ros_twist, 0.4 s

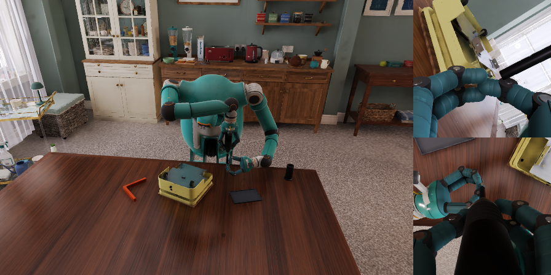R 287 111 222, -1 -2 -100, 8 -100 2, 21, tips 0 -19 146, 12 22 146, -12 16 146. L 296 104 99, 34 -94 -1, -53 -20 82, 0, tips 0 4 129, 12 -3 130, -12 -3 130. Base. Camera 1551 108 922, -89 -8 -46, -9 100 1

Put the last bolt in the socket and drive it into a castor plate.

right_twist: {linear: {x: 0.000, y: 0.000, z: 0.000}, angular: {x: 0.00, y: 0.00, z: 0.00}}
right_gripper: {position: 0.006}
right_thumb: {thumb_x: 0.000, thumb_y: 0.000, thumb_z: 0.000}
right_index: {index_x: 0.000, index_y: 0.000, index_z: 0.000}
right_middle: {middle_x: 0.000, middle_y: 0.000, middle_z: 0.000}
left_twist: {linear: {x: -0.014, y: -0.001, z: 0.011}, angular: {x: -0.01, y: 0.03, z: 0.00}}
left_gripper: {position: 0.000}
left_thumb: {thumb_x: 0.000, thumb_y: 0.000, thumb_z: 0.000}
left_index: {index_x: 0.000, index_y: 0.000, index_z: 0.000}
left_middle: {middle_x: 0.000, middle_y: 0.000, middle_z: 0.000}
cmd_vel: {linear: {x: 0.000, y: 0.000}, angular: {z: 0.000}}
